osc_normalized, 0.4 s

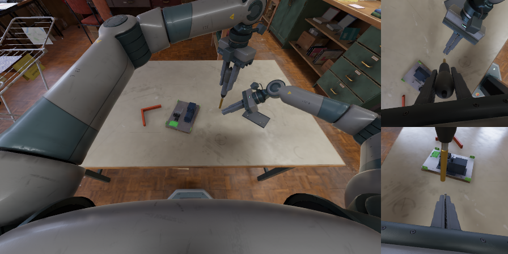R 594 -200 88, 7 74 -67, 99 -13 -5, 2. L 587 -164 280, 1 0 -100, -83 -56 0, 34. Base. Head -1 56. Camera 127 -4 646, 55 0 -84, -1 -100 0

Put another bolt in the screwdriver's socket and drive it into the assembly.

[-0.026, 0.072, 0.015, 0.106, -0.041, 0.018, 1.00, -0.002, 0.000, -0.040, -0.011, 0.002, 0.001, 0.62, 0.000, 0.000, 0.000, 0.000, 0.000]
